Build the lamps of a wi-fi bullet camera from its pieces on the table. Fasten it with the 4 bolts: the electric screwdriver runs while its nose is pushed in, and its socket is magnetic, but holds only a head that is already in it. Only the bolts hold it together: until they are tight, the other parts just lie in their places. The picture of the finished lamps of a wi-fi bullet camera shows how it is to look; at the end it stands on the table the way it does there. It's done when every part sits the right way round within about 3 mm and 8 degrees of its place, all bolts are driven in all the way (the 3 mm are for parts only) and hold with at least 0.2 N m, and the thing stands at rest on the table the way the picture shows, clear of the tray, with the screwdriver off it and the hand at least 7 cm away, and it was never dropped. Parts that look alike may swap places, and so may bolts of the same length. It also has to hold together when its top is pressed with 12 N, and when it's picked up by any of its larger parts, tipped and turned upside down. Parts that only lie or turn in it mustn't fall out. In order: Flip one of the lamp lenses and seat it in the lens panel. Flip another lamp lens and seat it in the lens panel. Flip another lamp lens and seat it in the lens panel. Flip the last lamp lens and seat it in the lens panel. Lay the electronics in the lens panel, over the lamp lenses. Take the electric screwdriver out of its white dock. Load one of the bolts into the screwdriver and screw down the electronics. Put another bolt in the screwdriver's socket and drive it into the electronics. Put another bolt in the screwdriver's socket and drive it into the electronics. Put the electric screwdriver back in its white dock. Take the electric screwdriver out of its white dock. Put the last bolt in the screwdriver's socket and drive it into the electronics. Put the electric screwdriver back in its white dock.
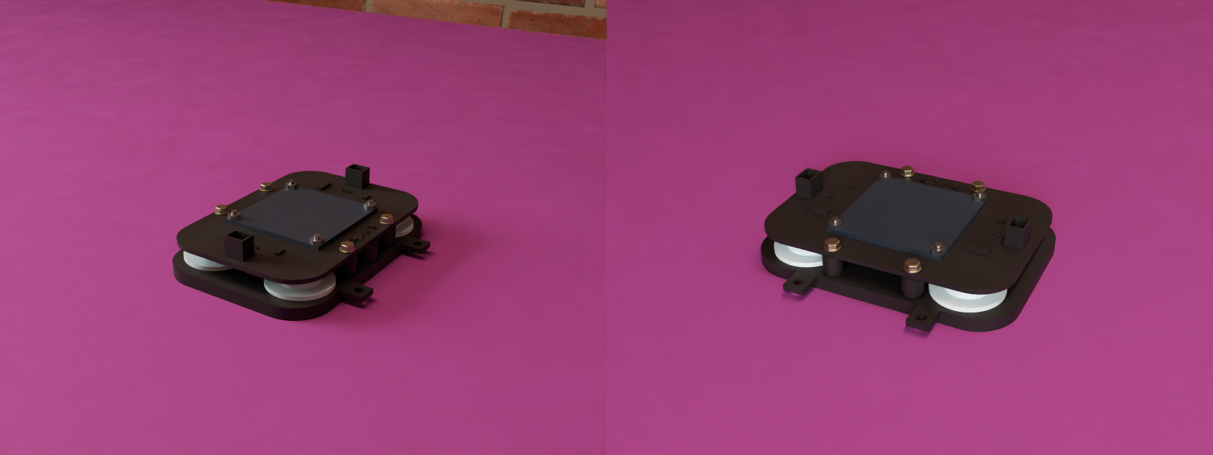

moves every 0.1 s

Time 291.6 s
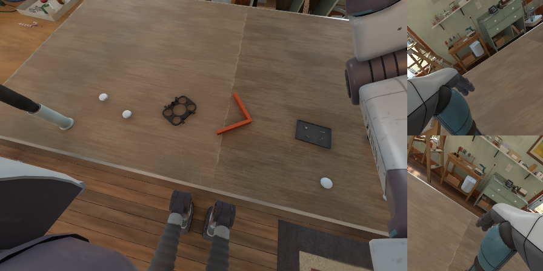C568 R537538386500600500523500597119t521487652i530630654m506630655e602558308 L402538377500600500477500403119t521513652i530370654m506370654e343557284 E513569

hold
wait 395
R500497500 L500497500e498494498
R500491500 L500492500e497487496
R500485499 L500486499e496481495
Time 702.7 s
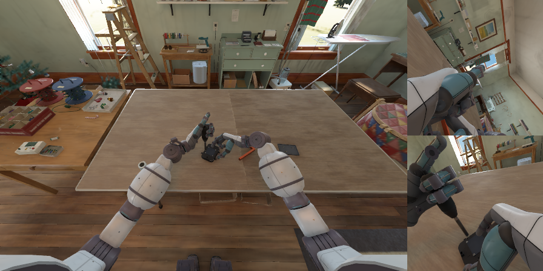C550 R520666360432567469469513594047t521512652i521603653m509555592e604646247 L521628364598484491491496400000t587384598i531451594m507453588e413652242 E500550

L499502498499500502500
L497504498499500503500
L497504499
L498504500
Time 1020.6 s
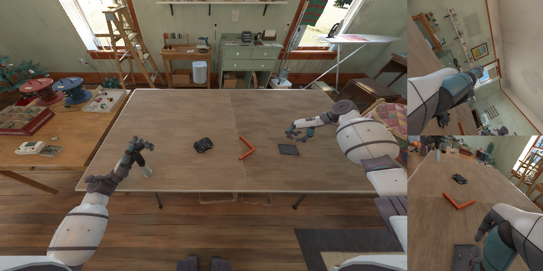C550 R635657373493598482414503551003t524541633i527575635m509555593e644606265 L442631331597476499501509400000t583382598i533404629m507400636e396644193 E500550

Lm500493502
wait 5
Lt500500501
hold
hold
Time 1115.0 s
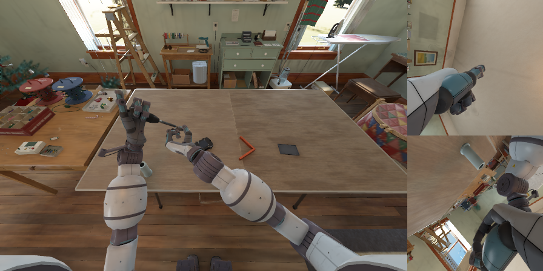C550 R473611357488487598404527492000t525551632i528566634m509555583e596647253 L456568333564429471504541409000t587384598i531443601m507448593e435659221 E500550

R497494498499500500500
R498495499
R498497499
R498499499
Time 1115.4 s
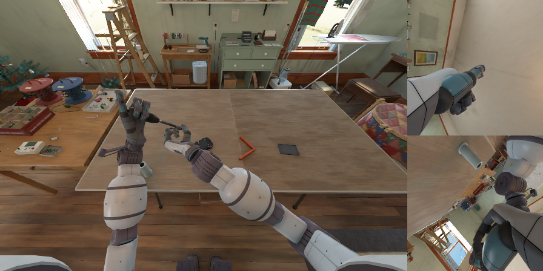C550 R472610356488488599404527492000t525551632i528566634m509555583e595647255 L456568333564429471504541409000t587384598i531443601m507448593e435659221 E500550

R498499500
R497499500
R497499500
R498499499
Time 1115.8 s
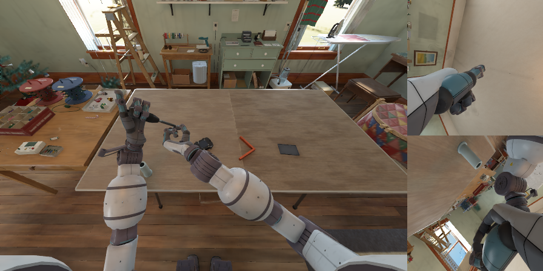C550 R471609356488488599404527492000t525551633i528566634m509555583e594647255 L456568333564429471504541409000t587384598i531443601m507448593e435659221 E500550

R499499498
R499499498500500499500t500503498i501497499m500500499
R499499499500501498500t500504498m500500497
R499499499501501497500 Lm500500495
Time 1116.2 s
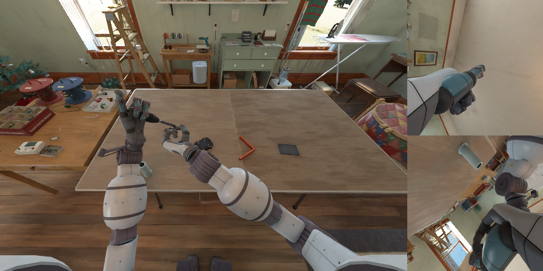C550 R471609356489487599405529493000t525550633i528566634m509555581e593647256 L456568333565429471504541409000t587384598i531443601m507448593e435659221 E500550

R498499499501502496500m500501497
R499498500501502495500
R499498499501502494500e494500504
R500498499501502493500
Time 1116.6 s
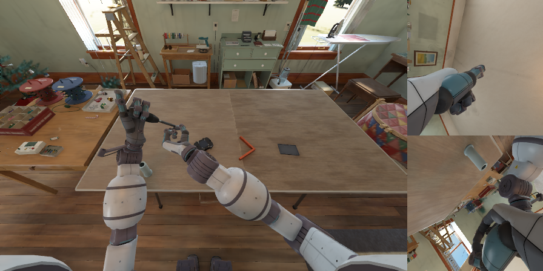C550 R471609356490487599407536496000t526550633i528566635m509556579e592647257 L456568333565430471504541409000t587384598i531443601m507448593e435659221 E500550

R500498499501503493500
R499497499501503493500
R498497499501502493500
R498496499500501495500
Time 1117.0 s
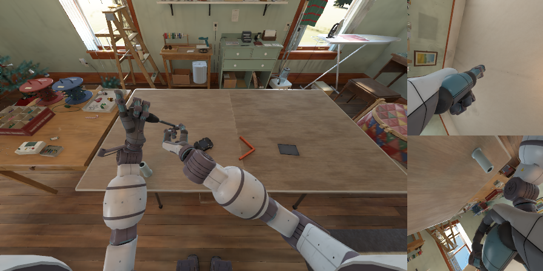C550 R471609356492486599411546499000t526550633i528566635m509556579e590647260 L456568333565430471504541409000t587384598i531443601m507448593e435659221 E500550

R498497499500501498500
R498496498500501499500
R498496498
R498495498500500499500
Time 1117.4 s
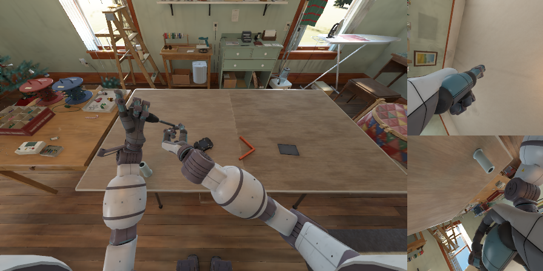C550 R470608356492486599412548500000t527550633i528566635m509556579e589647261 L456568333565430471504541409000t587384598i531443601m507448593e435659221 E500550

Rt498503499i500498499
R499495499t498502499m500499502
R500495499m500499503
Rt498503499
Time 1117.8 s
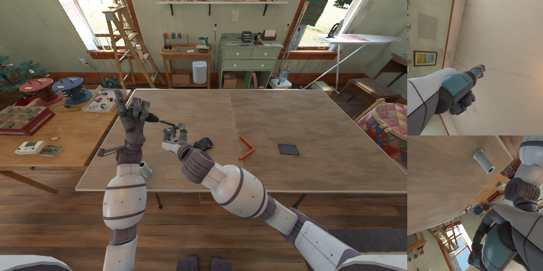C550 R471607356492486599412548500000t526550633i528566635m509555581e589647262 L456567333565430471504542409000t587384598i531443601m507448593e435659221 E500550

R499497499m500500502
R498497499t498503498
R497498499i500497498
hold
hold
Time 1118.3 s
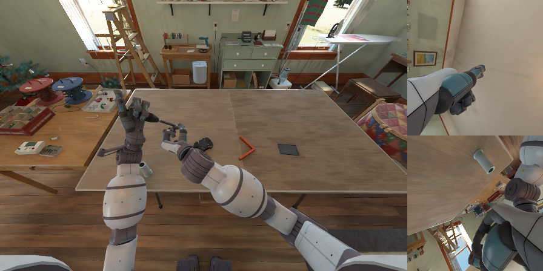C550 R470608356492486599412548500000t526551633i528566635m509555583e589647262 L456567333565430471504542409000t588384598i531443601m507448593e435659221 E500550

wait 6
Rt498503499
hold
hold
hold
R500498499
R501499500
R503501501
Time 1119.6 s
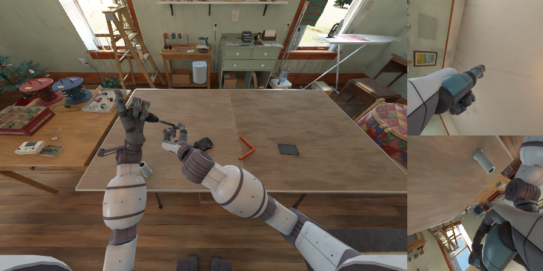C550 R471608356492486599412548500000t526551633i528566635m509555583e589647262 L456568333565430471504542409000t588384598i531443601m507448593e435659221 E500550

R504503501
R505505502t498503498
R506506503i501496498
R508508504
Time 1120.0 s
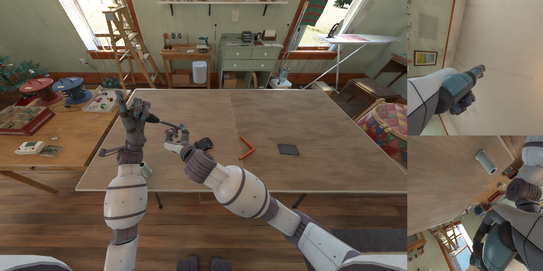C550 R473610357492486599412548500000t524551633i528566635m509555583e592646261 L456568333564429471504541409000t587384598i531443601m507448592e435659221 E500550

R508509504i501497499 Li500501495
R506507503 Lm500500495
R503505502i500498499
hold
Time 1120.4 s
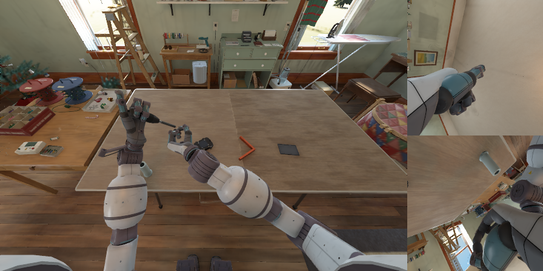C550 R475613358492486599412548500000t523551633i528566635m509555583e594646259 L456568333564429471504541409000t587384598i531443601m507449592e435659221 E500550

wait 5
Rt501503498
hold
hold
hold
hold
Rt502503498
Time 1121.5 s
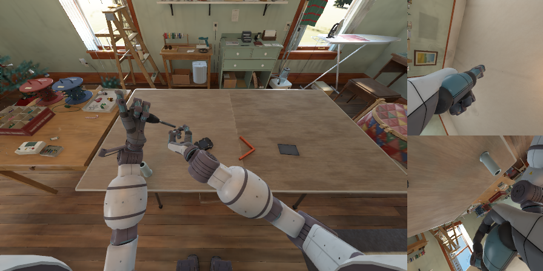C550 R475613358492486599412548500000t523551633i528566635m509555583e594646259 L456568333564429471504541409000t587384598i531443601m507449592e435659221 E500550

hold
hold
hold
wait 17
Rt502504498
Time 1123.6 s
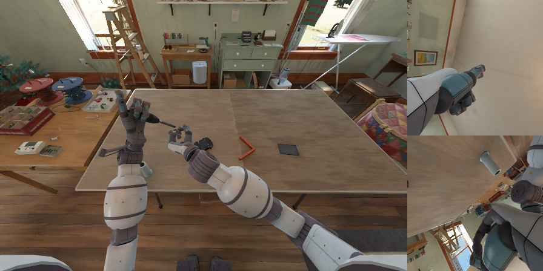C550 R475613358492486599412548500000t524550633i528566635m509555583e594646259 L456568333564429471504541409000t587384598i531443601m507449592e435659221 E500550

hold
hold
hold
hold
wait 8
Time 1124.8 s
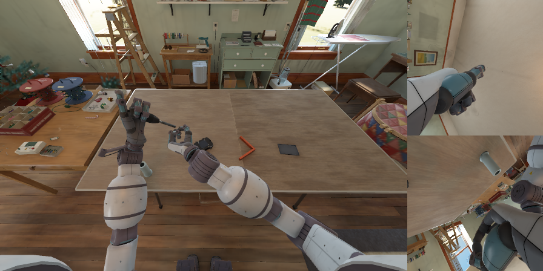C550 R475613358492486599412548500000t525550633i528566635m509555583e594646259 L456568333564429471504541409000t587384598i531443601m507449592e435659221 E500550

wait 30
Ri500499500
hold
hold
hold
hold
hold
hold
hold
hold
hold
hold
hold
hold
hold
hold
hold
hold
hold
hold
R500500500500500501500
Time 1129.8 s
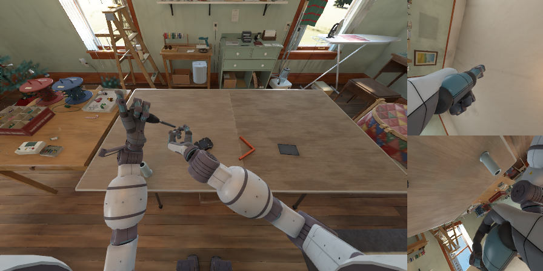C550 R475613358492486599412548500000t525551633i528566635m509555583e594646259 L456568333564429471504541409000t587384598i531443601m507449592e435659221 E500550

R500499499500500502500
R499498499500498505500
R498498498500496510500
R498499497499495513500
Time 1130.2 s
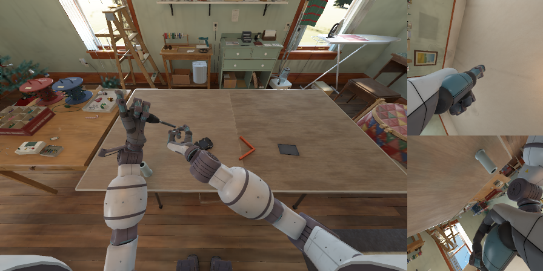C550 R475613358491486599409541497000t525551633i528566635m509555583e595646257 L456568333564429471504541409000t587384598i531443601m507449592e435659221 E500550

R497499497499495513500
R498498498500496511500
R498499499500497507500
R499500499500498504500
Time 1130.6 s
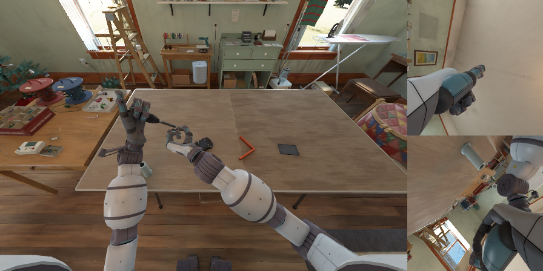C550 R473612357487485598404526491000t525551633i528566635m509555583e597647252 L456568333564429471504541409000t587384598i531443601m507449592e435659221 E500550

hold
hold
hold
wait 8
R499499499
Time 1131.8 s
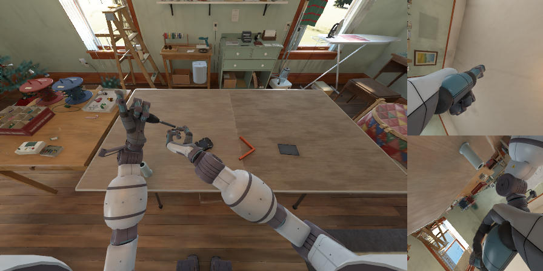C550 R473612357487485598403524491000t525551633i528566635m509555583e597647252 L456568333564429471504541409000t587384598i531443601m507449592e435659221 E500550

hold
R498497498
R497496497500500499500
R497496497
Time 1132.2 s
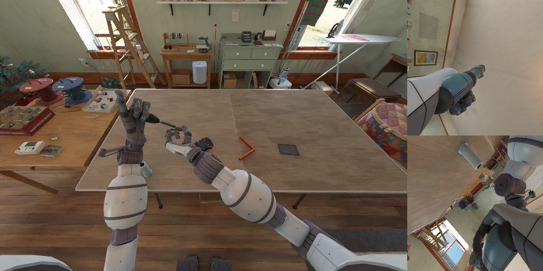C550 R472611356487485598404525491000t525551633i528566635m509555583e596647252 L456568333564429471504541409000t587384598i531443601m507449592e435659221 E500550

R497497499
R498497499
R498497499
R497498499
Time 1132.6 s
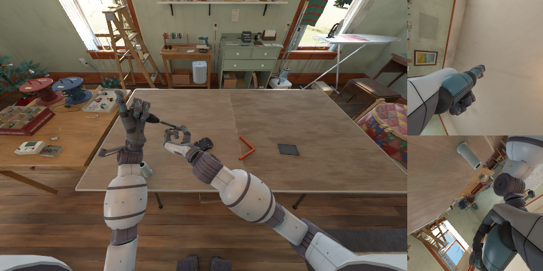C550 R472610356487485598404525491000t525550633i528566635m509555583e595647253 L456568333564429471504541409000t587384598i531443601m507449592e435659221 E500550

R497498500
R498498500i500498499
R498498499
R498499498t500505497m500500499
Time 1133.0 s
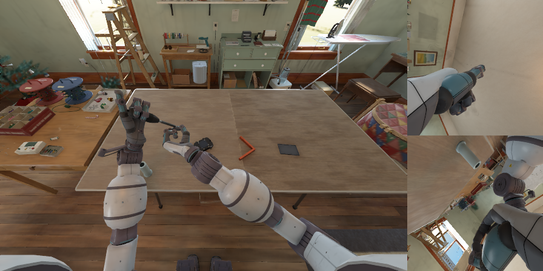C550 R471609355487485598404525491000t526550633i528566635m509555583e594648254 L456568333564429471504541409000t587384598i531443601m507449592e435659221 E500550

R498499497t500504498
R499499498500501499500
R500499499501501497500
R500498500501501496500
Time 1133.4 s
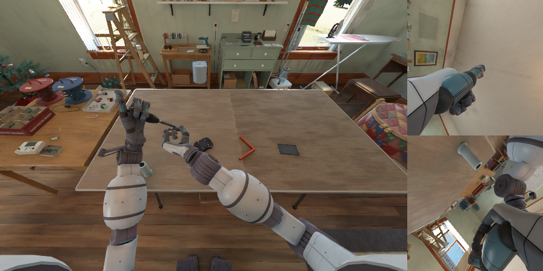C550 R470610355487485598404528492000t527550633i528566635m509555582e594648254 L456568333565429471504541409000t587384598i531443601m507449592e435659221 E500550

R500498501501502496500t499504498m500500501
R500498500501502495500
R500498499501502494500
R500498499501502493500
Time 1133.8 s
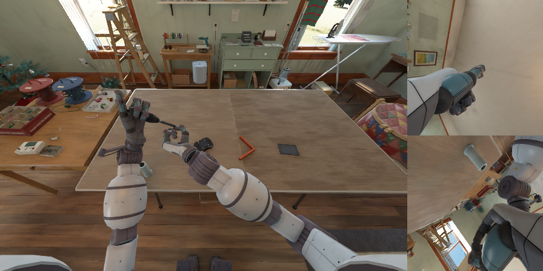C550 R471609355489484598407535495000t527550633i528566635m509555583e593647256 L456568333565429471504541409000t587384598i531443601m507449592e435659221 E500550

R500499499501502492500
R499498499501503493500i500497498m500500499
R499497499501502494500t498505497i501496498m500500498
R498497499500501496500
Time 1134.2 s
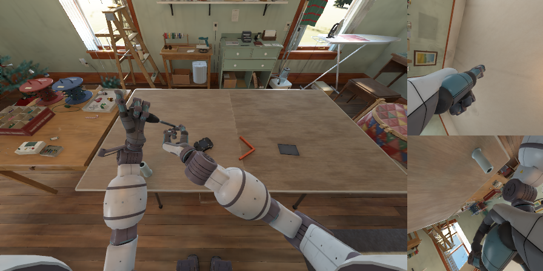C550 R471609355490483598411545498000t527550633i528566635m509555581e592646259 L456568333564429471504541409000t587384598i531443601m507449592e435659221 E500550

R498497499500501498500m500500498
R498496498500501499500
R498496498m500501498
R498495498500500499500
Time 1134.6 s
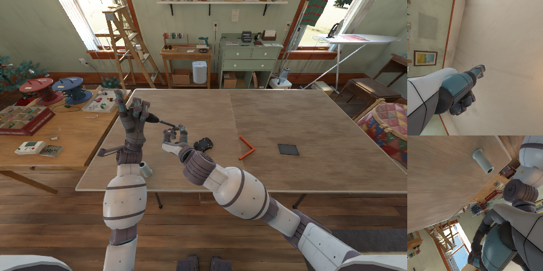C550 R470608355490484598411546499000t528550633i528566635m509556579e591646261 L456568333565430471504541409000t587384598i531443601m507449592e435659221 E500550

R498495498t497505497
R499495499
R500495499
Re496503498
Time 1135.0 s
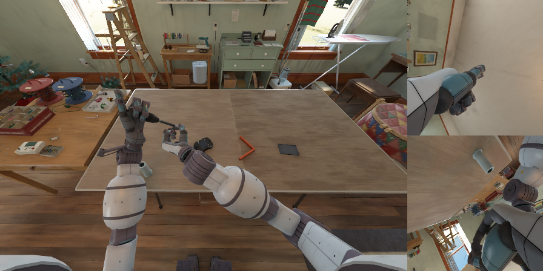C550 R470607355490484598412547499000t528550633i528566635m509556579e591646261 L456567333565430471504542409000t587384598i531443601m507449592e435659221 E500550

R499497499
R498498499
R498497499
R498498499
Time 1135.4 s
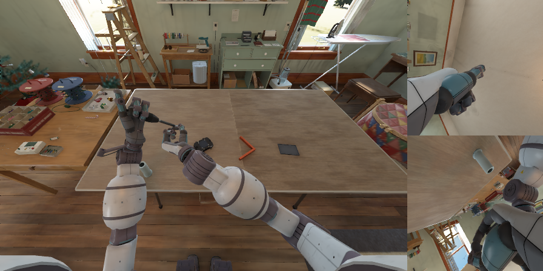C550 R470608355490484598412547499000t528550633i528566635m509556579e590647261 L456567333565430471504542409000t587384598i531443601m507449592e435659221 E500550

hold
Rt496505497
hold
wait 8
R499498499
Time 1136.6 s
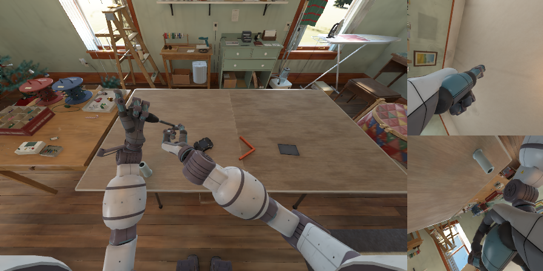C550 R470608355490484598412547499000t528550633i528566635m509556579e590647260 L456567333565430471504542409000t587384598i531443601m507449592e435659221 E500550

R500499499
R503502501
R504504502
R505504503t496505497
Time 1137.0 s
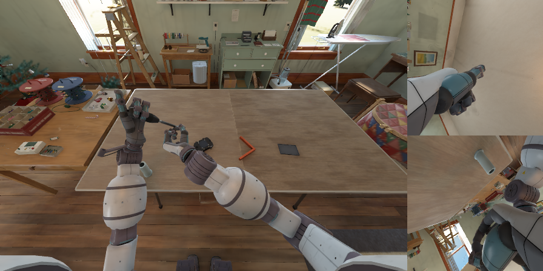C550 R471609355490484598412547499000t526551633i528566636m509556579e591647260 L456568333565430471504541409000t587384598i531443601m507449592e435659221 E500550

R506505503
R507508503t499503498m500499502 Li500501495m500500495
R507510503i500497498m500499503
R506508503m500499503 Lm500500495
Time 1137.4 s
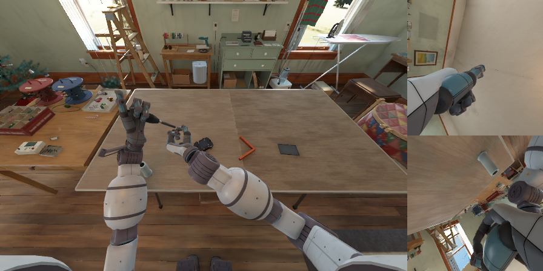C550 R474612357490484598412547499000t523551633i528566635m509555581e594646258 L456568333564429471504541409000t587384598i531444601m507450591e435659221 E500550

R504506502 Li501501494
Rm500500502 Lm501500495
hold
Lm500500494
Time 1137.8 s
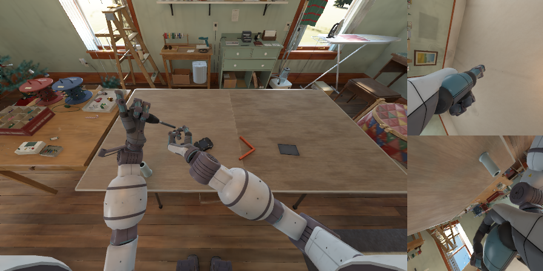C550 R475613357490484598412547499000t523551633i528566635m509555583e596646258 L456568333564429471504541409000t587384598i532444600m507450591e435659221 E500550

hold
hold
Rt502503499
hold
hold
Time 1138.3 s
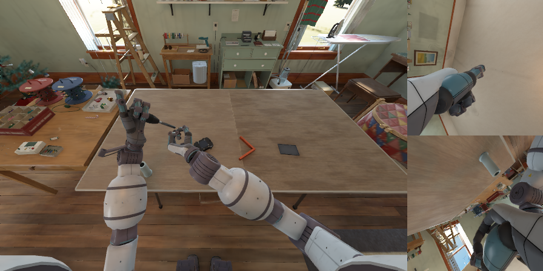C550 R475613357490484598412547499000t523551633i528566635m509555583e596646258 L456568333564429471504541409000t587384598i532444600m507451591e435659221 E500550

hold
hold
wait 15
Rt502503499
hold
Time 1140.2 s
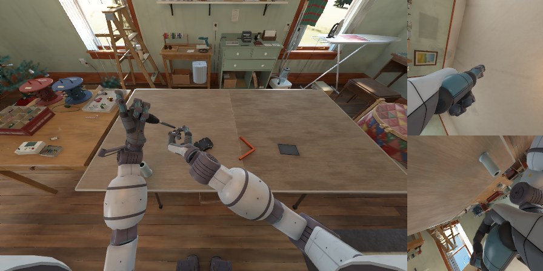C550 R475613357490484598412547499000t523551633i528566635m509555583e596646258 L456568333564429471504541409000t587384598i532444600m507451591e435659221 E500550

hold
Rt502503498
hold
hold
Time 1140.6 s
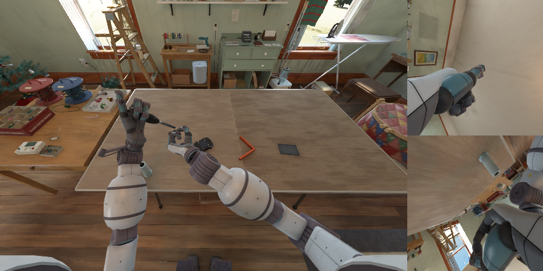C550 R475613357490484598412547499000t524551633i528566635m509555583e596646258 L456568333564429471504541409000t587384598i532444600m507451591e435659221 E500550

hold
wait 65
R500499500500500501500
R500499499499500504500
R499499498498498508500
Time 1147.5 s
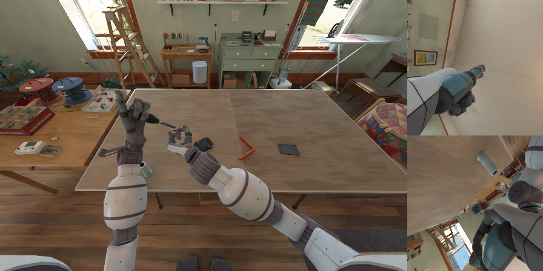C550 R474613357490485598410543498000t524550633i528566635m509555583e595646257 L456568333564429471504541409000t587384598i532444600m507451591e435659220 E500550

R498498497498497511500
R498498497497497513500
R498498497497497513500
R499498499498497510500
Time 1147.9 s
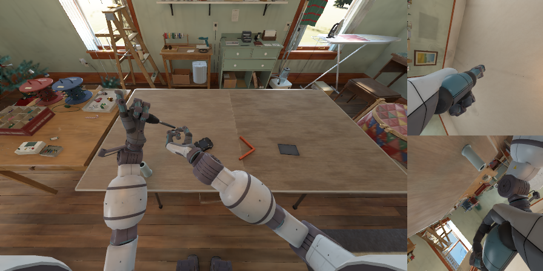C550 R474612356489487599404528493000t524550633i528566635m509555583e595648252 L456568333564429471504541409000t587384598i532444600m507451591e435659221 E500550

R499500499499498506500
R500500500500499503500
hold
hold
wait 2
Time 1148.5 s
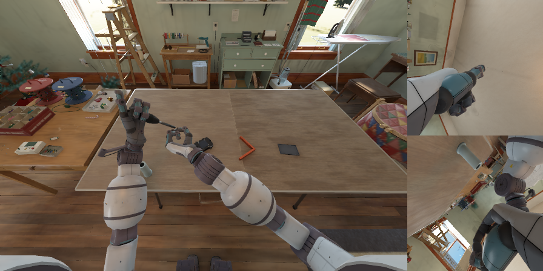C550 R473612356488487598403522491000t524550633i528566635m509555583e596648250 L456568333564429471504541409000t587384598i532444600m507451591e435659221 E500550

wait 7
R499499499
R498498498
R498497498
R497497498501499500500
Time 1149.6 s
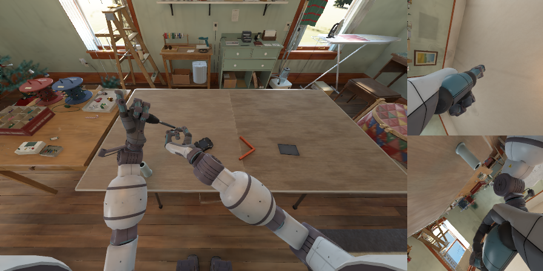C550 R473611355488487598403522491000t524550633i528566635m509555583e595648250 L456568333564429471504541409000t587384598i532444600m507451591e435659221 E500550

R497497498
R498497498
R498496499
R498497499
